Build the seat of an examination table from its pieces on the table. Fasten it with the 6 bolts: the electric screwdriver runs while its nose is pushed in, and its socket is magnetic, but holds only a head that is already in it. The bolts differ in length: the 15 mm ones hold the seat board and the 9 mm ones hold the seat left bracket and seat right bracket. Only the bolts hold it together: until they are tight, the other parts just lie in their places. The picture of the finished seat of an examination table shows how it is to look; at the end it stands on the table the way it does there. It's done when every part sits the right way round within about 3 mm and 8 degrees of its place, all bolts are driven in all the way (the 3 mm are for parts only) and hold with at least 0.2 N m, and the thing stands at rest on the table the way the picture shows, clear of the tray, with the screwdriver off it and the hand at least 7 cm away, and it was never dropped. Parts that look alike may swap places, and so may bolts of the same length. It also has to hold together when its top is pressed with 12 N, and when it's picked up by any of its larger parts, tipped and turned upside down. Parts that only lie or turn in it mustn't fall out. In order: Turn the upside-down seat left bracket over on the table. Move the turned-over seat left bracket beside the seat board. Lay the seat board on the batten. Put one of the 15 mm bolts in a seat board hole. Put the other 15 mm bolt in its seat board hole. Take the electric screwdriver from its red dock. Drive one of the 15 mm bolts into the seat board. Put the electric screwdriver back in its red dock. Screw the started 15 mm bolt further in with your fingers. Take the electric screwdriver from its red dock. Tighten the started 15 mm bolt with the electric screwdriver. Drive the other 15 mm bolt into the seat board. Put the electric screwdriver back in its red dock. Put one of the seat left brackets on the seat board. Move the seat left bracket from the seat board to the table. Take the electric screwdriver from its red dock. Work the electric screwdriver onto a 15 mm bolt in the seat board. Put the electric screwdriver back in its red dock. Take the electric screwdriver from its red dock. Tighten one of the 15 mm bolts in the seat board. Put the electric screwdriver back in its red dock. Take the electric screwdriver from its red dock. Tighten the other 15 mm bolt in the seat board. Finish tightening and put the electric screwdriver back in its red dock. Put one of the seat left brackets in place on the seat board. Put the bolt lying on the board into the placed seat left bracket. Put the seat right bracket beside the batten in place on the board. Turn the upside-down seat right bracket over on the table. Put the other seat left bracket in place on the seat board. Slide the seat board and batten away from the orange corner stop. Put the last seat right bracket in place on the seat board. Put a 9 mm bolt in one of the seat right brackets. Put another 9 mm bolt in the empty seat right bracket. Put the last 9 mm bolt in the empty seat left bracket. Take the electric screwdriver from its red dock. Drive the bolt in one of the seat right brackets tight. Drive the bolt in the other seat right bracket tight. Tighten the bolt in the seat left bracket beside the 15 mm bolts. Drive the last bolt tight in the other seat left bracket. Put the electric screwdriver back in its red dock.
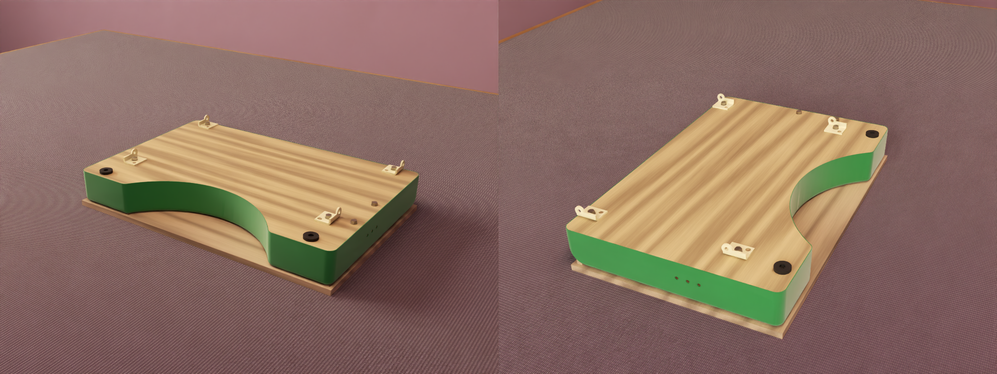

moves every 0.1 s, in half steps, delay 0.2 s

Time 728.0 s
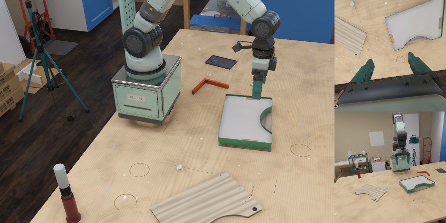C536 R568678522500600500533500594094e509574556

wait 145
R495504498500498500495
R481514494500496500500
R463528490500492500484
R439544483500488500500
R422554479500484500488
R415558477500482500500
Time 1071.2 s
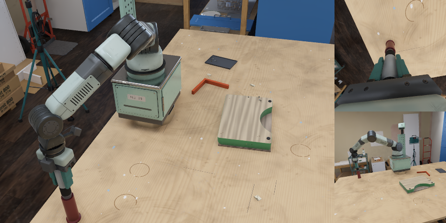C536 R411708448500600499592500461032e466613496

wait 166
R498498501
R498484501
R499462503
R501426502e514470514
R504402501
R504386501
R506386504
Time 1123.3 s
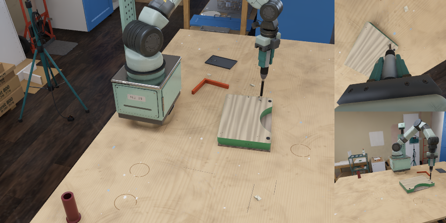C536 R590694594500600500581500559032e525594621

R494502508
R494502508
R494502506
R495502504
R499504503
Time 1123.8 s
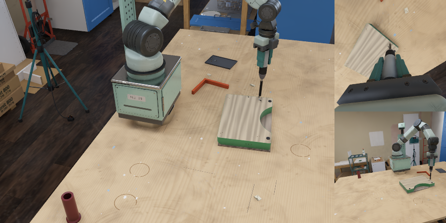C536 R588695596500600500581500559032e524594622

hold
R500502500
R500502500
R500502500
R500502500
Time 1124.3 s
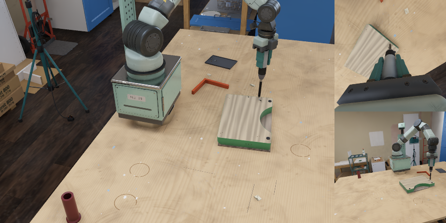C536 R588696596500600500581500559032e524594622

R500504500
hold
R500498500
hold
hold
hold
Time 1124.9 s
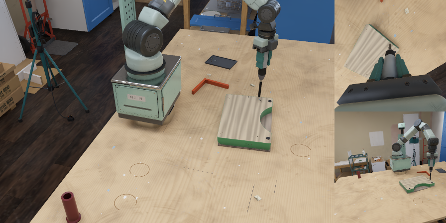C536 R588696596500600500581500559032e524594622

hold
hold
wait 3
R500500500
R500508500
R500512500
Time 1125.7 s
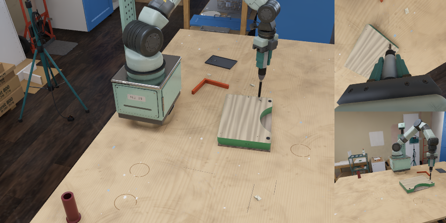C536 R588697596500600500581500559032e524594622

R501506502
R499496503
hold
R500496500
hold
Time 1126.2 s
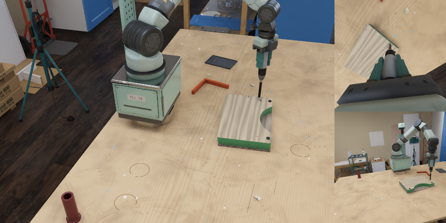C536 R588697596500600499581500559032e524594622

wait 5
R500500500
R500502500
R500504500
R501506502
R501508502
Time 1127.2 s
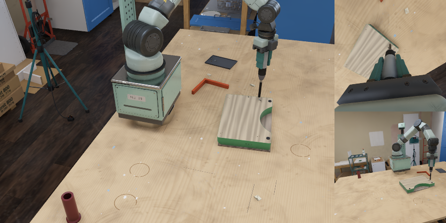C536 R588697596500600500581500559032e524594622

R500508500
hold
R498506501
hold
hold
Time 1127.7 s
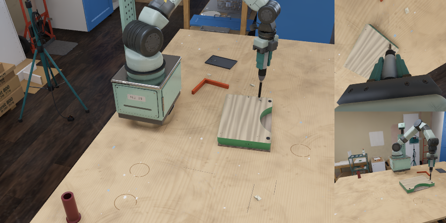C536 R588698596500600500581500559032e525595622

R500506500502500499500
hold
hold
hold
hold
